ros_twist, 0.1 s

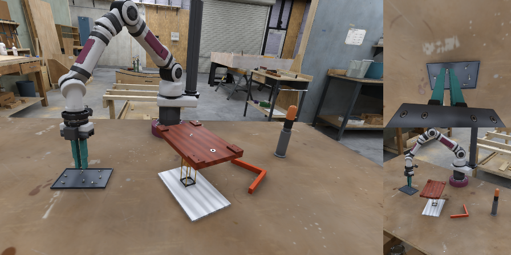R 327 -292 31, 8 -1 -100, 19 98 1, 10. Camera 910 -54 407, -91 16 -38, 15 99 7

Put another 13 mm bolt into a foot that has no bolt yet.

twist: {linear: {x: 0.000, y: 0.000, z: 0.000}, angular: {x: 0.00, y: 0.00, z: 0.00}}
gripper: {position: 0.010}
